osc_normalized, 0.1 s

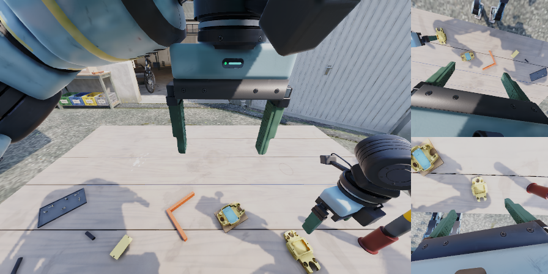R 375 -309 193, 0 0 -100, 26 -97 0, 109. L 366 -24 444, 0 0 -100, 1 100 0, 105. Base. Camera 205 0 564, 83 0 -56, 0 -100 0

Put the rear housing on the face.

[0.000, -0.002, -0.124, 0.000, 0.000, 0.000, -0.69, 0.013, 0.096, -0.071, 0.000, -0.002, -0.027, -0.84, 0.000, 0.000, 0.000]
